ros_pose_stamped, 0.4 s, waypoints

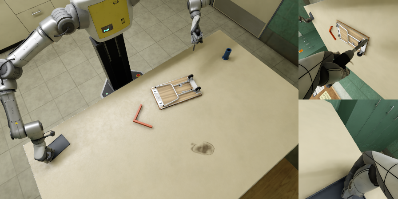R 456 -710 769, 3 9 -100, 73 -68 -3, 0, tips 19 44 122, 20 56 123, 7 47 74, -11 45 66. L 436 470 1021, 94 23 -26, -11 91 40, 0, tips 25 -81 121, 25 -86 105, 5 -61 92, -13 -52 86. Base. Camera 1005 -299 1894, -42 23 -88, 56 83 -5
right_pose: {position: {x: 0.4562, y: -0.7102, z: 0.7694}, orientation: {x: -0.916, y: -0.399, z: -0.032, w: 0.033}}
right_gripper: {position: 0.0000}
right_thumb: {thumb_x: 0.0186, thumb_y: 0.0441, thumb_z: 0.1221}
right_index: {index_x: 0.0196, index_y: 0.0563, index_z: 0.1232}
right_middle: {middle_x: 0.0074, middle_y: 0.0467, middle_z: 0.0743}
right_ring: {ring_x: -0.0108, ring_y: 0.0446, ring_z: 0.0659}
left_pose: {position: {x: 0.4362, y: 0.4700, z: 1.0211}, orientation: {x: 0.074, y: 0.791, z: 0.201, w: 0.573}}
left_gripper: {position: 0.0000}
left_thumb: {thumb_x: 0.0246, thumb_y: -0.0807, thumb_z: 0.1214}
left_index: {index_x: 0.0253, index_y: -0.0860, index_z: 0.1052}
left_middle: {middle_x: 0.0054, middle_y: -0.0612, middle_z: 0.0922}
left_ring: {ring_x: -0.0127, ring_y: -0.0519, ring_z: 0.0858}
base: {forward: 0.0000, left: 0.0000, turn_left: 0.000}

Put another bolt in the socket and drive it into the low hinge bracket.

right_pose: {position: {x: 0.4555, y: -0.6795, z: 0.8018}, orientation: {x: -0.965, y: -0.248, z: -0.043, w: 0.067}}
right_thumb: {thumb_x: 0.0186, thumb_y: 0.0471, thumb_z: 0.1212}
right_index: {index_x: 0.0195, index_y: 0.0544, index_z: 0.1226}
right_middle: {middle_x: 0.0072, middle_y: 0.0466, middle_z: 0.0748}
right_ring: {ring_x: -0.0108, ring_y: 0.0446, ring_z: 0.0662}
left_pose: {position: {x: 0.4822, y: 0.4280, z: 1.0241}, orientation: {x: -0.005, y: 0.770, z: 0.221, w: 0.599}}
left_thumb: {thumb_x: 0.0279, thumb_y: -0.0961, thumb_z: 0.1096}
left_index: {index_x: 0.0251, index_y: -0.0795, index_z: 0.1041}
left_middle: {middle_x: 0.0054, middle_y: -0.0596, middle_z: 0.0894}
left_ring: {ring_x: -0.0127, ring_y: -0.0514, ring_z: 0.0830}
